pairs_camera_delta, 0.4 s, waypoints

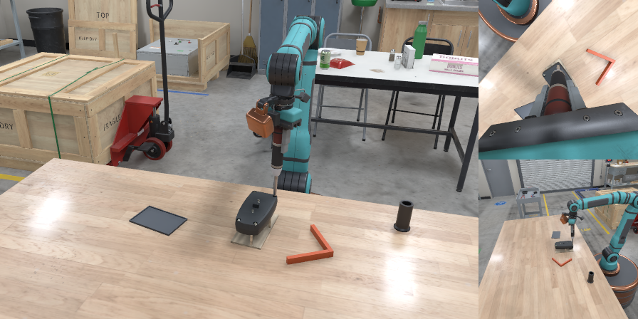R 112 -38 1306, -3 89 45, 75 32 -58, 33. Camera 787, 1 -90 -44

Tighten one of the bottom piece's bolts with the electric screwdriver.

position x=-3 y=-2 z=-1 rotation rx=-0.2 ry=+0.3 rz=-0.7 grip=-33
